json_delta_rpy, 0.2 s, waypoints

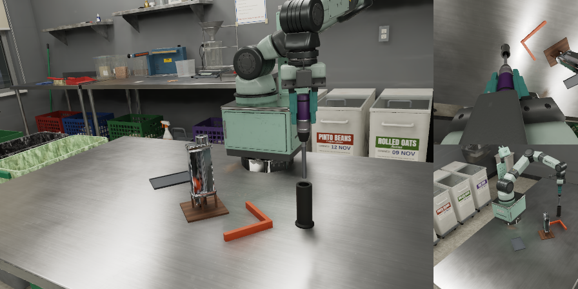R 378 260 279, 0 0 -100, 36 -93 0, 32. Camera 1164 505 480, -81 -50 -29, -50 86 -9

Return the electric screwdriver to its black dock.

{"arm": {"position": {"x": 0.8, "y": -0.6, "z": -14.0}, "grip": 0.23}}
